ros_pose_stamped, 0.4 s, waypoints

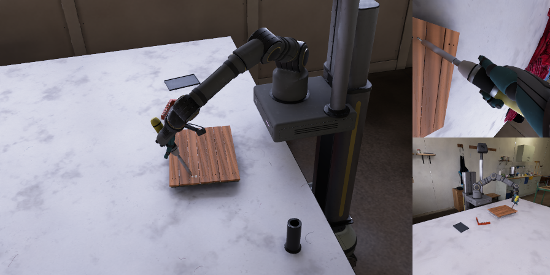R 542 191 908, -11 -75 -65, 85 26 -45, 0, tips 56 80 65, 17 27 67, 4 22 55. Base. Camera 575 1418 1802, -10 -80 -59, -98 18 -6
pose: {position: {x: 0.5419, y: 0.1909, z: 0.9077}, orientation: {x: 0.470, y: 0.777, z: -0.386, w: 0.161}}
gripper: {position: 0.0000}
thumb: {thumb_x: 0.0561, thumb_y: 0.0802, thumb_z: 0.0654}
index: {index_x: 0.0174, index_y: 0.0271, index_z: 0.0672}
middle: {middle_x: 0.0040, middle_y: 0.0224, middle_z: 0.0547}
base: {forward: 0.0000, left: 0.0000, turn_left: 0.000}

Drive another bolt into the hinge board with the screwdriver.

pose: {position: {x: 0.5062, y: 0.2125, z: 0.9284}, orientation: {x: 0.502, y: 0.719, z: -0.380, w: 0.295}}
thumb: {thumb_x: 0.0545, thumb_y: 0.0803, thumb_z: 0.0666}
index: {index_x: 0.0174, index_y: 0.0262, index_z: 0.0594}
middle: {middle_x: 0.0044, middle_y: 0.0266, middle_z: 0.0489}
